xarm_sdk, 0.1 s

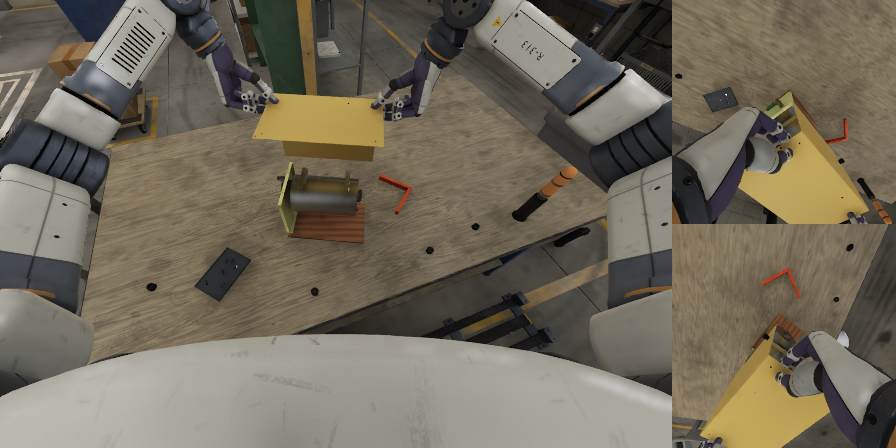R 623 -92 402, 9 86 -50, -4 -50 -87, 0, tips 14 43 123, 20 53 126, 6 52 124, -10 43 56, -22 42 51. L 642 143 402, -6 -86 -50, -6 -50 87, 0, tips 15 -42 123, 24 -51 125, 6 -51 125, -10 -43 56, -22 -42 51. Base. Head 0 58. Camera 120 0 718, 53 0 -85, 0 -100 0
right.set_servo_cartesian([622.7, -92.4, 401.9, -120.1, -0.8, -5.7])
right.set_gripper_position(0)
right.move_thumb(14.4, 42.7, 123.0)
right.move_index(20.2, 52.9, 125.9)
right.move_middle(5.6, 52.1, 124.4)
right.move_ring(-10.0, 43.0, 55.8)
right.move_little(-21.9, 41.8, 50.9)
left.set_servo_cartesian([641.8, 143.0, 401.9, 120.0, -1.1, -4.9])
left.set_gripper_position(0)
left.move_thumb(15.1, -41.7, 123.2)
left.move_index(24.1, -51.2, 125.0)
left.move_middle(5.8, -50.7, 125.0)
left.move_ring(-10.5, -43.0, 55.9)
left.move_little(-21.8, -41.5, 50.7)
base.move(0.0, 0.0, 0.0)
head.move(-0.1, 57.9)

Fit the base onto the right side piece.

right.set_servo_cartesian([625.0, -93.2, 354.2, -120.3, -1.3, -6.1])
right.move_thumb(18.5, 72.1, 107.3)
right.move_index(18.7, 32.3, 116.3)
right.move_middle(4.1, 27.3, 104.5)
right.move_ring(-10.2, 43.3, 55.6)
right.move_little(-21.5, 41.8, 50.9)
left.set_servo_cartesian([645.8, 143.9, 355.9, 120.6, -2.0, -5.5])
left.move_thumb(19.1, -71.8, 107.2)
left.move_index(18.6, -32.7, 115.9)
left.move_middle(4.1, -27.8, 107.1)
left.move_ring(-10.7, -43.3, 55.6)
left.move_little(-21.4, -41.5, 50.7)
base.move(0.0, -0.1, 0.0)
